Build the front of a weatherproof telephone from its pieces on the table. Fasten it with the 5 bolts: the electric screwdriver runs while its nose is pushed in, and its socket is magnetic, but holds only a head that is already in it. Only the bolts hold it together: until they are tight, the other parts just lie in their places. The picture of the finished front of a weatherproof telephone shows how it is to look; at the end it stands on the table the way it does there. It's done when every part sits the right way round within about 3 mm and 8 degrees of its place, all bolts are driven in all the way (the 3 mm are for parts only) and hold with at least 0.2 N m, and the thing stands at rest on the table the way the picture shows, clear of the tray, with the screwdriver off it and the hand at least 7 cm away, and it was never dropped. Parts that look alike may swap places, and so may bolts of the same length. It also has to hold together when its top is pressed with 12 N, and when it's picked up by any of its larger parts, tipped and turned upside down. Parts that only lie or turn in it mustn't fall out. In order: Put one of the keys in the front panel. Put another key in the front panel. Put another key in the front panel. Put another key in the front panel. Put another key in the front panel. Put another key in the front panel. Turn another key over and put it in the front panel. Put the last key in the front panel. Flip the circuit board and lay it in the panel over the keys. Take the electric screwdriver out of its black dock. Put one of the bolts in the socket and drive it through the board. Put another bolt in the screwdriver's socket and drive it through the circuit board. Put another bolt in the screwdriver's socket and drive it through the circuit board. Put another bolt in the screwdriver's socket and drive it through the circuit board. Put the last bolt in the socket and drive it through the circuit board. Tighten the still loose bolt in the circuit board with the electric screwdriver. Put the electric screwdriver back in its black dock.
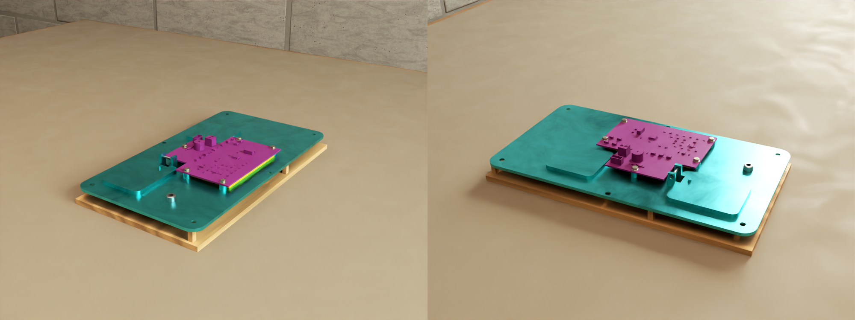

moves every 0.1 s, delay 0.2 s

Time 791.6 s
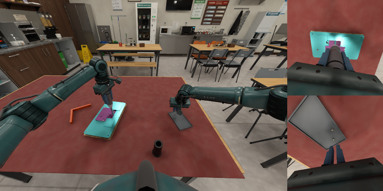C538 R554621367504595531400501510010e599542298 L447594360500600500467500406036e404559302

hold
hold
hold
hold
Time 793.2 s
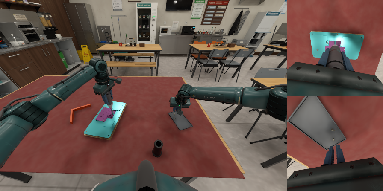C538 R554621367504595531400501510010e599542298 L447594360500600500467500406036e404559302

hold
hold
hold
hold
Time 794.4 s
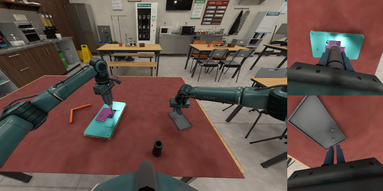C538 R554621367504595531400501510010e599542298 L447594360500600500467500406036e404559302

hold
hold
hold
hold
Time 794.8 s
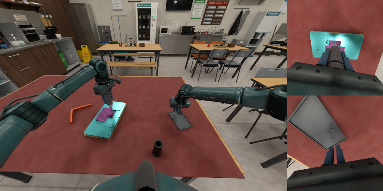C538 R554621367504595531400501510010e599542298 L447594360500600500467500406036e404559302

hold
hold
hold
hold
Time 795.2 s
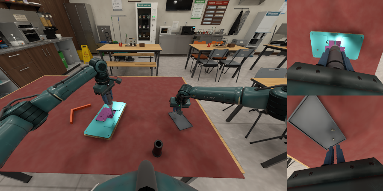C538 R554621367504595531400501510010e599542298 L447594360500600500467500406036e404559302

hold
hold
hold
hold
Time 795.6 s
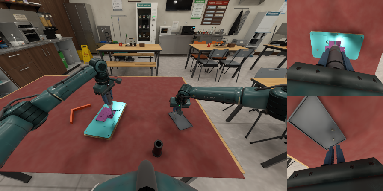C538 R554621367504595531400501510010e599542298 L447594360500600500467500406036e404559302

hold
hold
hold
hold
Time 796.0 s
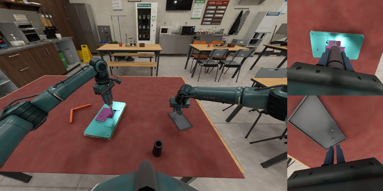C538 R554621367504595531400501510010e599542298 L447594360500600500467500406036e404559302

hold
hold
hold
hold
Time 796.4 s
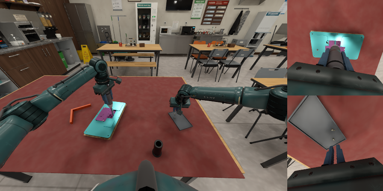C538 R554621367504595531400501510010e599542298 L447594360500600500467500406036e404559302

hold
hold
hold
hold
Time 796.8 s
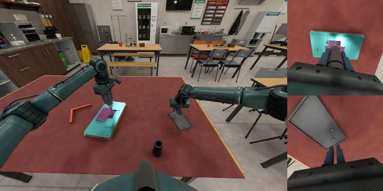C538 R554621367504595531400501510010e599542298 L447594360500600500467500406036e404559302

hold
hold
hold
hold
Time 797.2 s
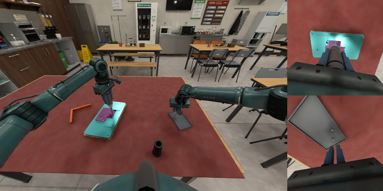C538 R554621367504595531400501510010e599542298 L447594360500600500467500406036e404559302

hold
hold
hold
hold
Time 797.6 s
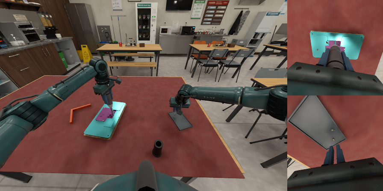C538 R554621367504595531400501510010e599542298 L447594360500600500467500406036e404559302

hold
hold
hold
hold
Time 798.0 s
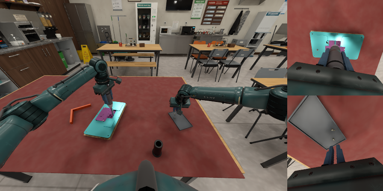C538 R554621367504595531400501510010e599542298 L447594360500600500467500406036e404559302

hold
hold
hold
hold
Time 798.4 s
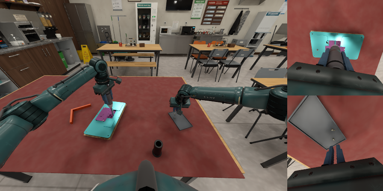C538 R554621367504595531400501510010e599542298 L447594360500600500467500406036e404559302

R500501500499499500500
R499503500497499500500
R499506500493500500500
R500508501490501501500
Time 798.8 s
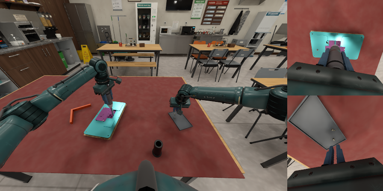C538 R554622367503595530400501509010e599542298 L447594360500600500467500406036e404559302

R500508501488500501500
R500508499487500501500
R500508499488500501500
R501508500490500501500
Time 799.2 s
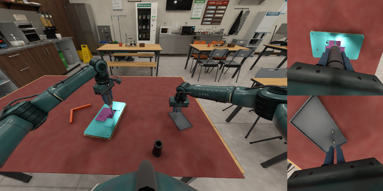C538 R554625367502599515400501509010e594544301 L447594360500600500467500406036e404559302

R501508500493500501500
R500508500
R499508500499500500500
R500506500
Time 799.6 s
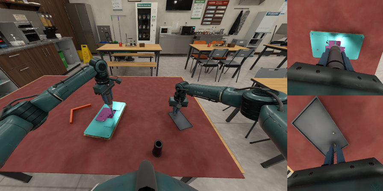C538 R554628367501600501400501509010e588548304 L447594360500600500467500406036e404559302

hold
hold
R500501501500500500490
hold
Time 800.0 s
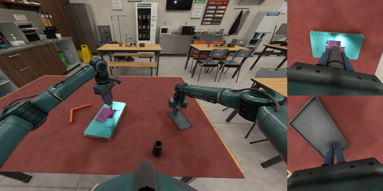C538 R554630367501600501400501509010e587549304 L447594360500600500467500406036e404559302

hold
R500501500
hold
hold
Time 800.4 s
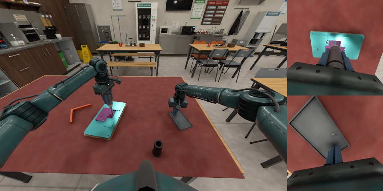C538 R554630367501600501400501509002e587549304 L447594360500600500467500406036e404559302

hold
hold
hold
hold
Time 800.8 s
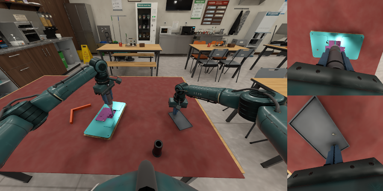C538 R554630367501600501400501509002e587549304 L447594360500600500467500406036e404559302

hold
hold
hold
hold
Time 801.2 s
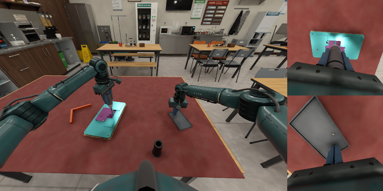C538 R554630367501600501400501509002e587549304 L447594360500600500467500406036e404559302

hold
hold
hold
hold
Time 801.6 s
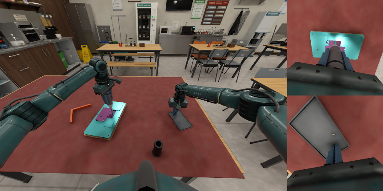C538 R554630367501600501400501509002e587549304 L447594360500600500467500406036e404559302

hold
hold
hold
hold
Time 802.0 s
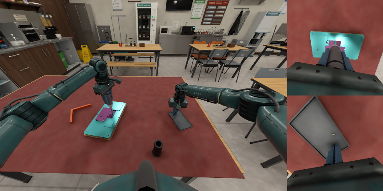C538 R554630367501600501400501509002e587549304 L447594360500600500467500406036e404559302

hold
hold
hold
hold
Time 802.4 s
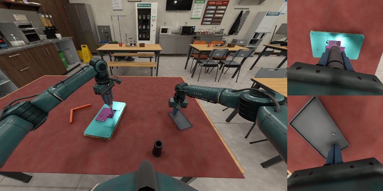C538 R554630367501600501400501509002e587549304 L447594360500600500467500406036e404559302

hold
hold
hold
hold
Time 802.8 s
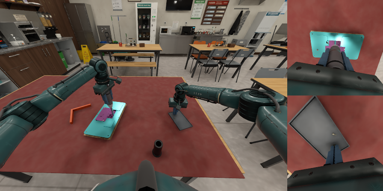C538 R554630367501600501400501509002e587549304 L447594360500600500467500406036e404559302

hold
hold
hold
hold
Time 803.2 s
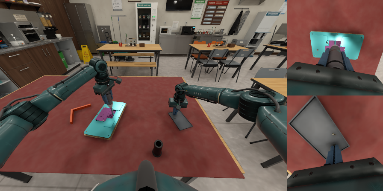C538 R554630367501600501400501509002e587549304 L447594360500600500467500406036e404559302

hold
hold
hold
hold
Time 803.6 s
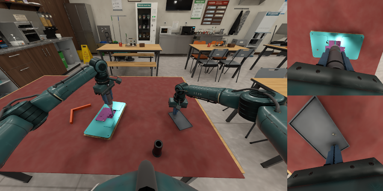C538 R554630367501600501400501509002e587549304 L447594360500600500467500406036e404559302

hold
hold
hold
hold
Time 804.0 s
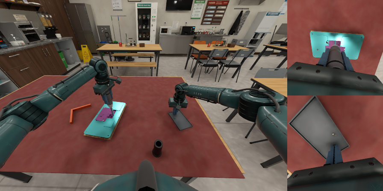C538 R554630367501600501400501509002e587549304 L447594360500600500467500406036e404559302

hold
R500500501
R500498501 L500504500e497497499
R499494501 L500501500
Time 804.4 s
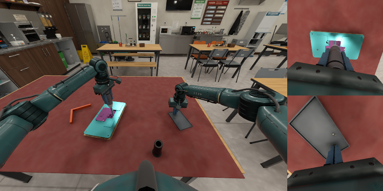C538 R554630367501600501400501509002e587549304 L447594360500600500467500406036e404559302

R498490500499501500500 L500497500e496493500
R495484498497503500500 L501495499500500499500
R491479496495506501500 L502491498e496491499
R484476493492509502500 L508485495502500497500e495487499
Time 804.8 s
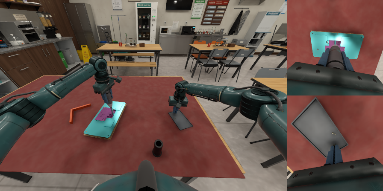C538 R554626366501600500401501511002e587547304 L447592360500600500467500406036e403555302

R479475491490512502500 L515482492503500494500
R471477488487515502500 L520484489504500492500
R465479485485517503500 L526484485505500490500
R461484483484518504500 L532484481506500488500
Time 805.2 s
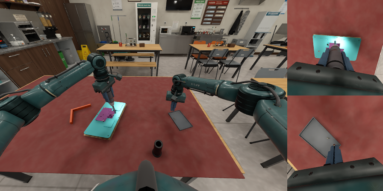C538 R544615362496599484404501530002e581544307 L453586356508600504467507406036e400553300

R460490483484518504500 L536484477507500487500
R457496483485518503500 L537484476507500486500e493505494
R455499483485518503500 L537484476507500486500
R458499484486516503500 L534486477507500487500
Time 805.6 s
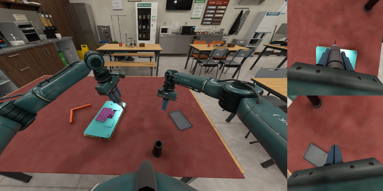C538 R528610356485593466415505552002e572545309 L467580348524596513470521407036e398556299

R463497486488514503500 L532489480506501488500
R470495489491511502500 L526492485505501491500
R479496491494507501500 L520495490504500493500
R487496494497504501500 L513498495
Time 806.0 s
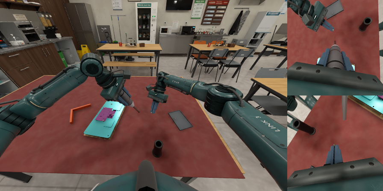C538 R510609350472584454429514569002e562549310 L481575339542588522474535410036e397559297

R493496497 L507500498501500498500
R498497500
L501499500
R500500500
